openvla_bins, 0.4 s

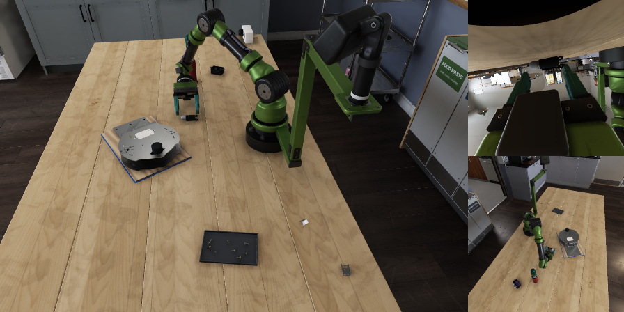R -184 -180 1321, 12 90 -42, 99 -9 9, 69. Camera 765, 0 -76 -65

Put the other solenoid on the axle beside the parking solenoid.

128 133 133 128 128 128 186
